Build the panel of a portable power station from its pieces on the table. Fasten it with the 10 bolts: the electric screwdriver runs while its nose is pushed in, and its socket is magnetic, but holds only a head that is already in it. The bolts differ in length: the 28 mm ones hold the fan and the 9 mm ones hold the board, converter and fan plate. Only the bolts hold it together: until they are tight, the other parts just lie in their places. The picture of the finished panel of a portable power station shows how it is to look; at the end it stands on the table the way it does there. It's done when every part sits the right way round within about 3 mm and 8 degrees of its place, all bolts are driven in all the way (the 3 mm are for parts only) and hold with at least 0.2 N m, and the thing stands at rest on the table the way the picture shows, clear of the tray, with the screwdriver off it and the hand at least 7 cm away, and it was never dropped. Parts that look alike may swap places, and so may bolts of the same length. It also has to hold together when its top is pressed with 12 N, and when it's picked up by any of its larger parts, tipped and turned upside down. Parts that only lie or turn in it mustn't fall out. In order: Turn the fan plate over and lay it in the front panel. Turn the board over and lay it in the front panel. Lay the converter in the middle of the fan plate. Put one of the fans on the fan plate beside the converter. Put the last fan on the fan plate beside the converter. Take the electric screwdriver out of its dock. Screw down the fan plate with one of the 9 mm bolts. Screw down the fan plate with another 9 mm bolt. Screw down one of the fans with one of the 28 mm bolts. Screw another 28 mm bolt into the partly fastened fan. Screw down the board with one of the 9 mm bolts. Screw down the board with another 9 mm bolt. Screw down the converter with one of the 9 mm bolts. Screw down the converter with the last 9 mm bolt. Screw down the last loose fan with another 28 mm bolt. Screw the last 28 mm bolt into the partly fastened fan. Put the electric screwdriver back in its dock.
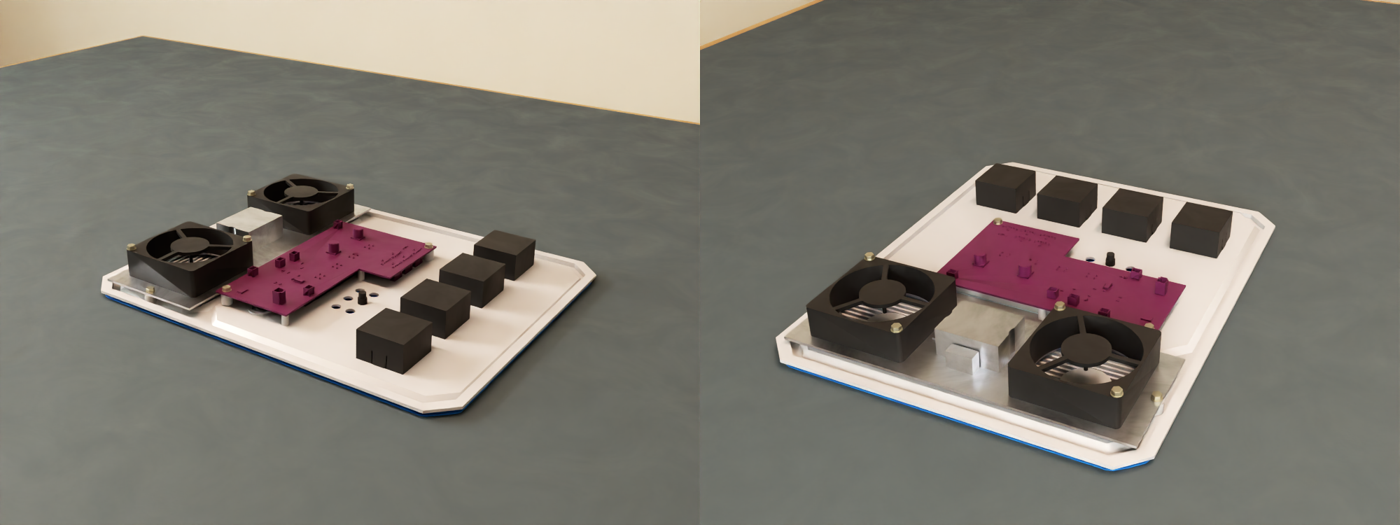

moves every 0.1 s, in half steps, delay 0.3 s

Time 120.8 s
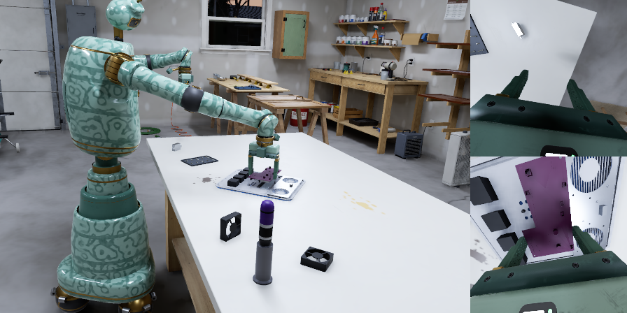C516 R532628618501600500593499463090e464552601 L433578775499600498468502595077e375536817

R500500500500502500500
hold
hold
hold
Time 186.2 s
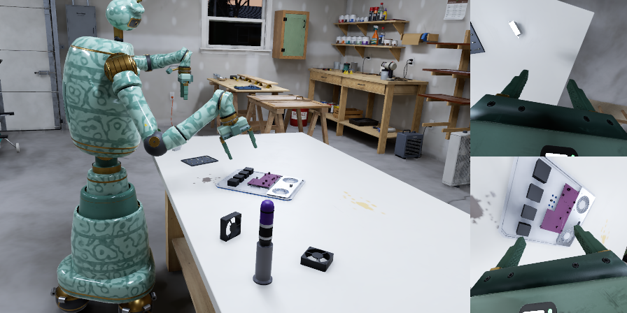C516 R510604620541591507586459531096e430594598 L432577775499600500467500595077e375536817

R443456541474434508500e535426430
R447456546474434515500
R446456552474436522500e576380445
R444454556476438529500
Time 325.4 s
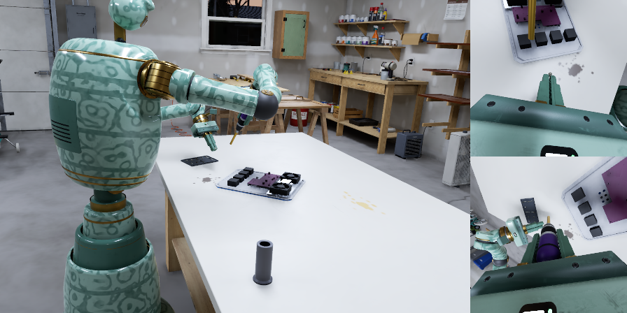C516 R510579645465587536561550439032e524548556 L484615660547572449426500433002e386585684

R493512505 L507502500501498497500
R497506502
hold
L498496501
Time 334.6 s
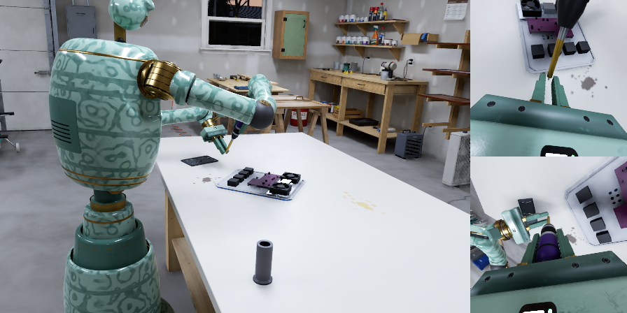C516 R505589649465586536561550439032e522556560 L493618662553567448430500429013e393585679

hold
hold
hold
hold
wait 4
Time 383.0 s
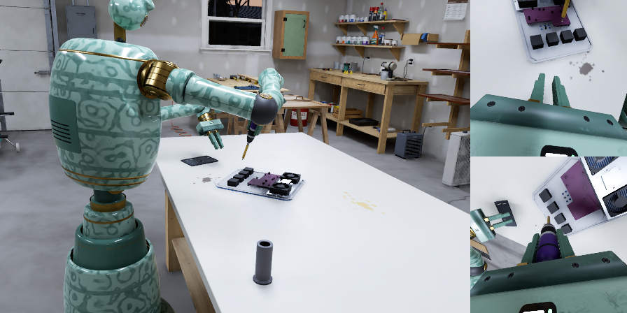C516 R521585624477594526566535433032e522548541 L486615668545575451423503436016e391584682

R552512416481498484500 L460524534531516520500
R550514417481498484500 L463526535532512522500
R545516423483498485500 L464530536533506523500
R537518434484498487500 L464532536532504522500
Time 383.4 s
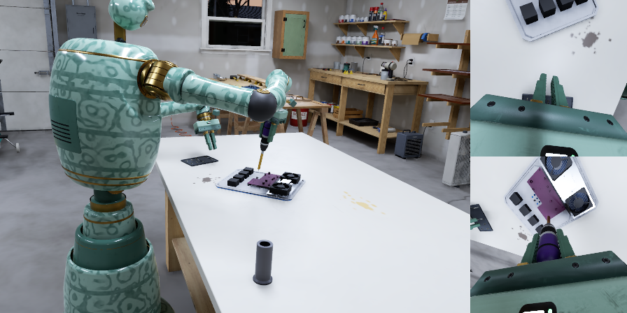C516 R533588606488598514569519430032e520544530 L478619676528588463415505448011e391579686

R526522453489498491500 L467530533528500520500
R515524473494498495500 L473526528524498517500
R508524487 L479522522520498515500
R503520498499500498500 L482518517517498510500
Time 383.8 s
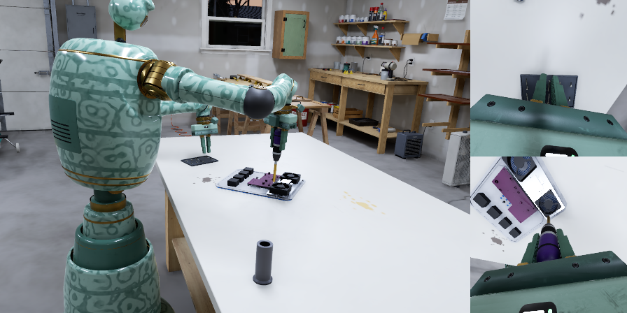C516 R542592590498600502571503430032e518541523 L470626683511598484412502453011e392576688

R500514500 L488512511512498507500
R498508501 L492506506506498505500
hold
L497500499
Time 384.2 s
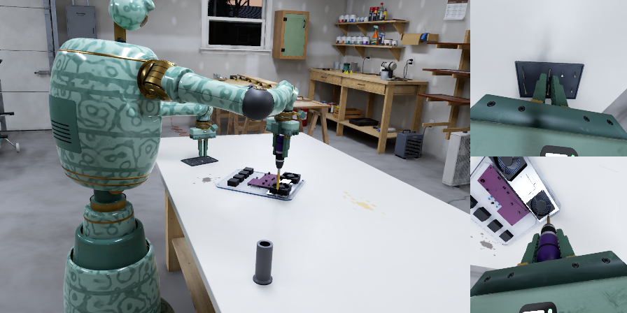C516 R544598588500600500572500430032e517541521 L466630688502600498412501452011e393576688

hold
hold
R499498498
hold
hold
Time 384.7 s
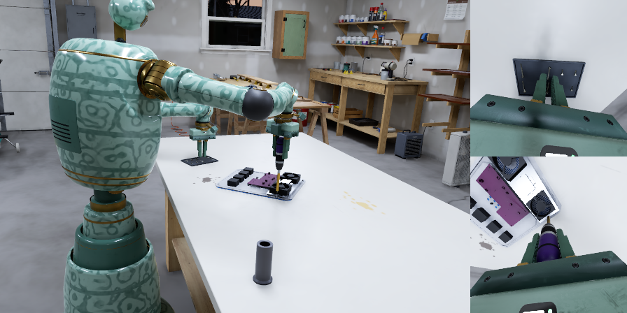C516 R544599588500600500572500430032e517542522 L465631688500600500413500451011e393576688

hold
hold
hold
hold
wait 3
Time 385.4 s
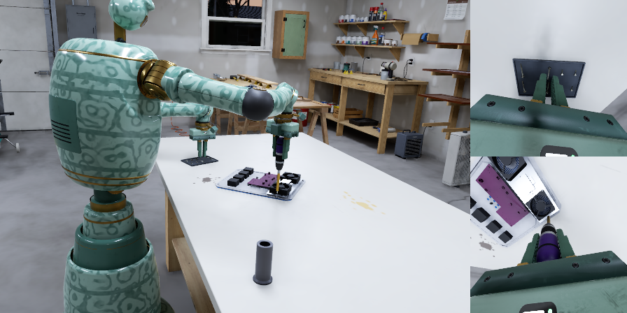C516 R544599588500600500572500430032e517542521 L465631688500600499413500451011e393576688

hold
hold
hold
hold
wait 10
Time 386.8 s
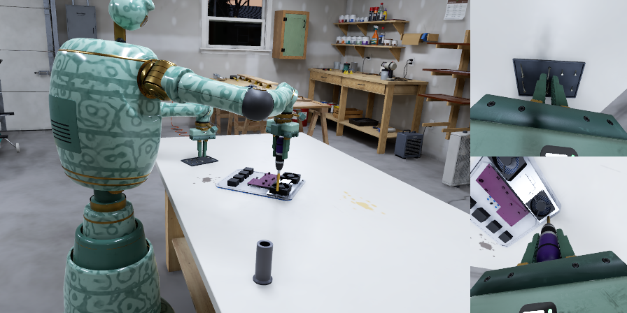C516 R544599588500600500572500430032e517542521 L465631688500600499413500451011e393576688

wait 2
L500500500
R497500499 L500506500502496499500
R496502498 L499514498502490499500
R498504497 L499520498499488498500
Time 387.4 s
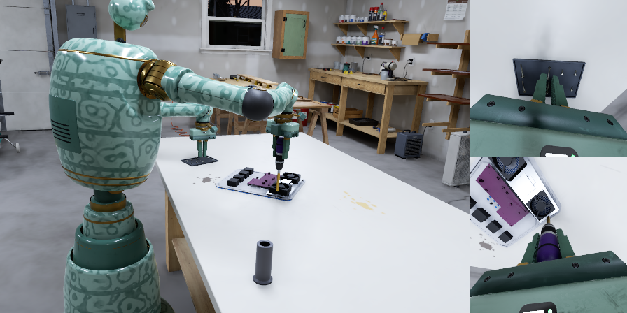C516 R544599588500600500572500430032e517542521 L465631688500600499413500451011e393576688

R498506497 L501520497499488498500
R499508498 L499518498
R499506498 L499512498
L500508500
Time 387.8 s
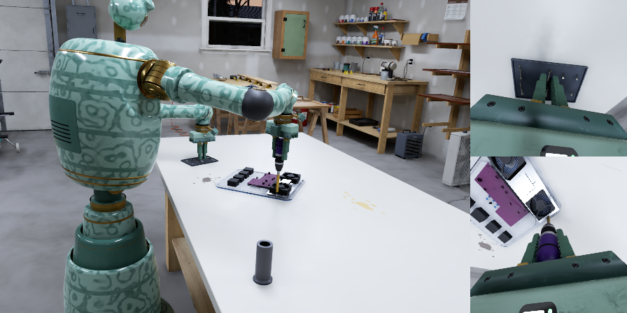C516 R544600588500600500572500430032e517542521 L465634688501600499416500445011e393577687

R498504501 L500506500
hold
hold
hold
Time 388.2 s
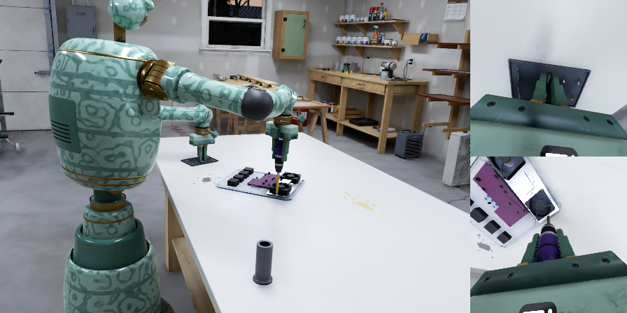C516 R543601588500600500572500430032e517542521 L465637688501600500417501444011e393578686

hold
Le500508493
hold
hold
hold
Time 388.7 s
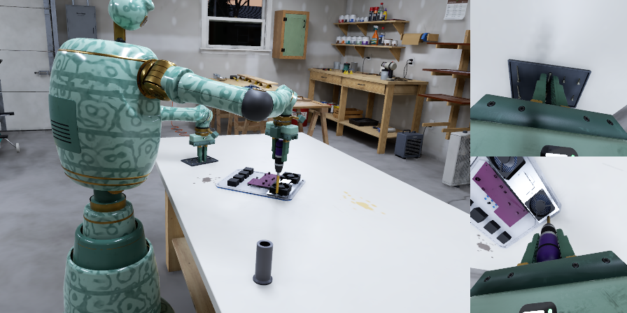C516 R543601588500600500572500430032e517542521 L465637688501600500417501444011e393578686

L500500500500498500500
hold
R499500498
R500498500
R500496500
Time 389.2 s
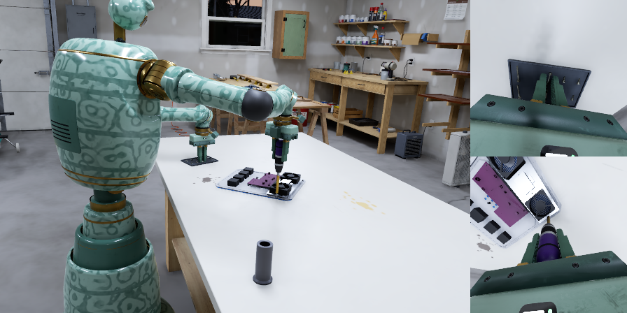C516 R543601588500600500572500430032e517542521 L465637688501600500417501444011e393579685

R500494500
hold
R500498500
R500502500
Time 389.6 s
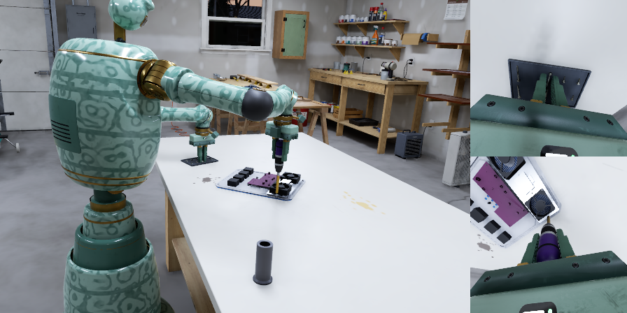C516 R543601588500600500572500430032e517542521 L465637688501600500418501443011e393579685

R500502500
R499502498
R499504498
hold
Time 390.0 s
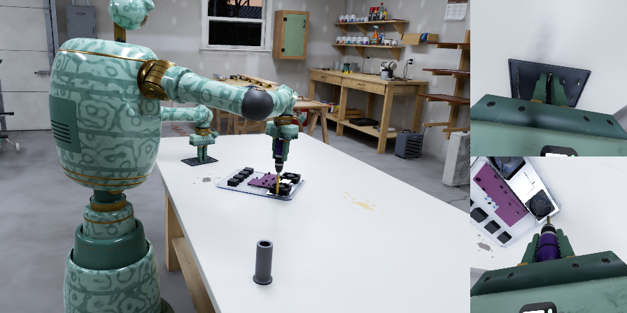C516 R544601588500600500572500430032e517542521 L465637688501600500418501443011e393579685

hold
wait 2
Re498516501
hold
hold
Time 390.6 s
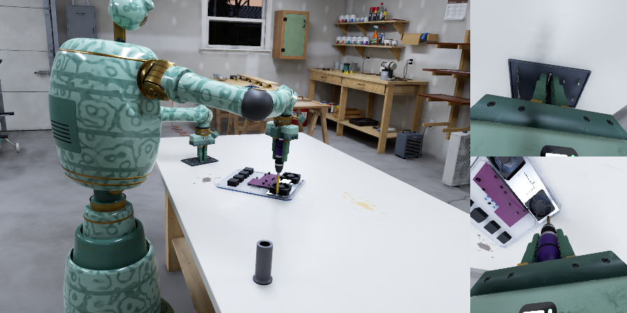C516 R544601588500600500572500430032e517542521 L465637688501600500418501443011e393579685

hold
hold
R499502498
R499506498
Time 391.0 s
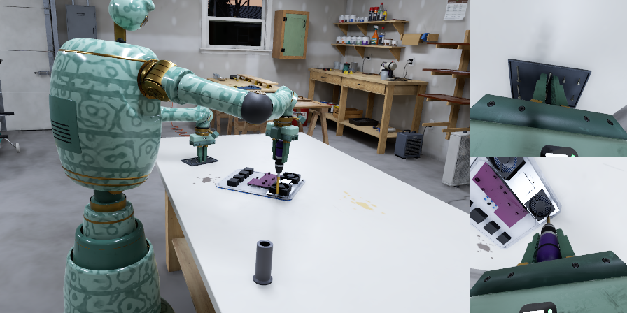C516 R544602588500600500572500430032e516544521 L465637688501600500418501443011e393579685

R497508499
R497508499
R499508498
hold
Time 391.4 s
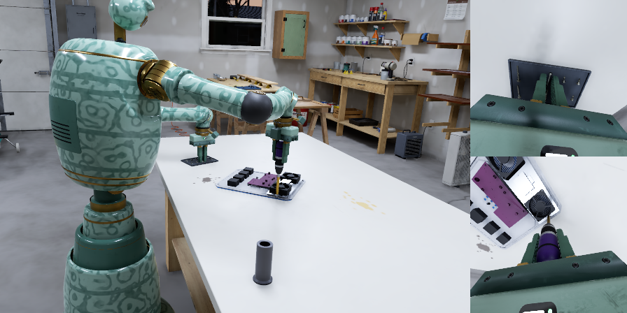C516 R544602588500600501572500430032e516544521 L465637688501600500418501443011e393579685

R499506498
hold
R499508498
hold
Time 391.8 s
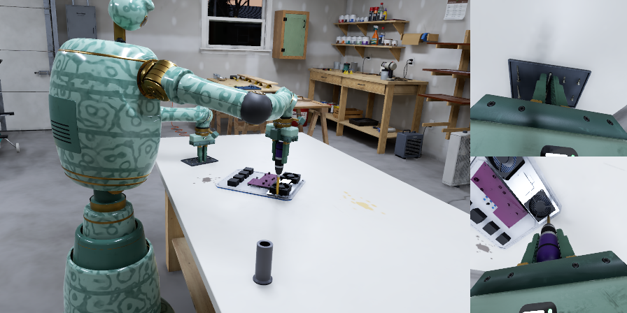C516 R544603588500600500572500430032e516544521 L465637688501600500418501443011e393579685

hold
hold
hold
hold
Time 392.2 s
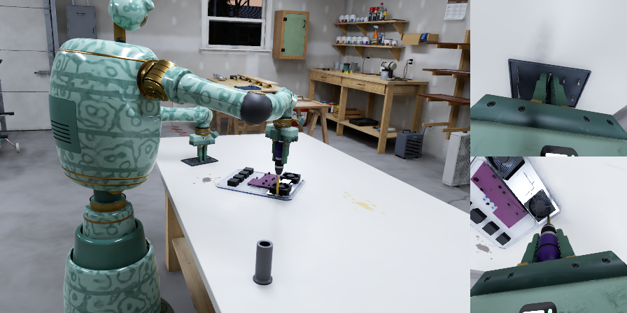C516 R544603588500600501571500430032e516544521 L465637688501600500418501443011e393579685

R497508499
hold
hold
hold
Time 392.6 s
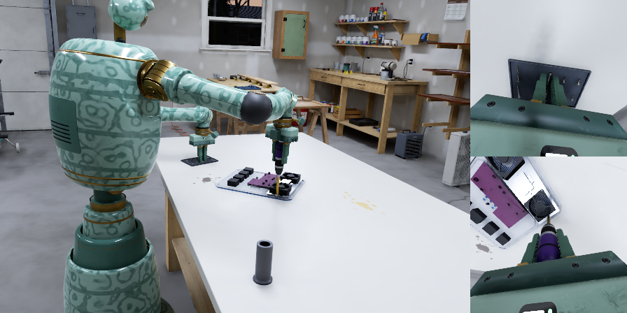C516 R544603588500600501572500430032e516544521 L465637688501600500418501443011e393579685

hold
R499508498
hold
hold
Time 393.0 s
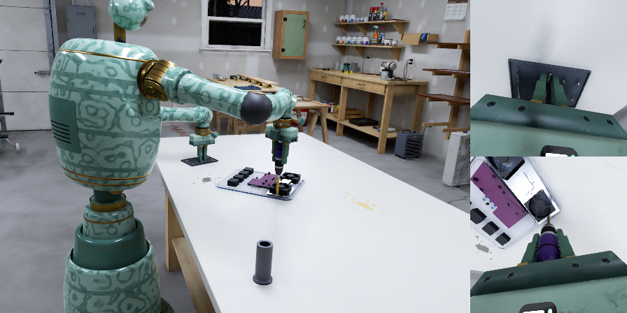C516 R544603588501600500572500430032e516544521 L465637688501600500418501443011e393579685

hold
hold
hold
R499508498
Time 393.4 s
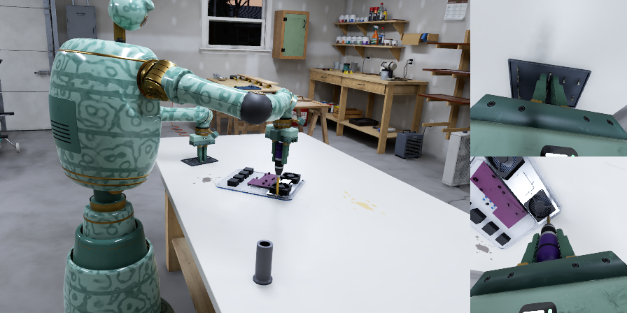C516 R544604588501600501572500430032e516545521 L465637688501600500418501443011e393579685

hold
hold
hold
hold
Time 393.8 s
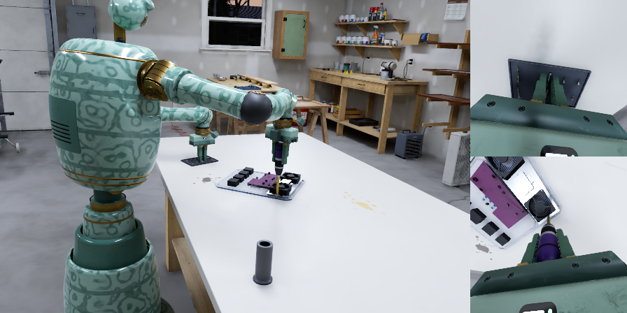C516 R544604588500600501571500430032e516545521 L465637688501600500418501443011e393579685

hold
R499508498
hold
hold
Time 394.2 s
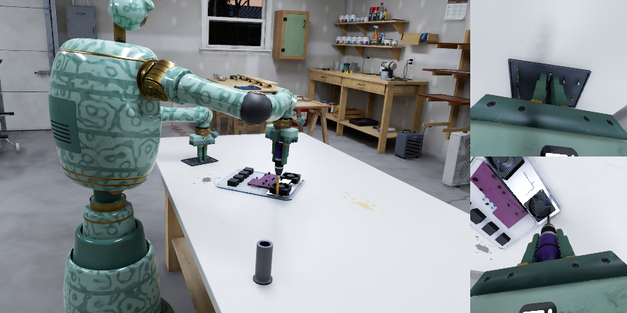C516 R544604588500600501571500430032e516545521 L465637688501600500418501443011e393579685

hold
hold
hold
R499508498
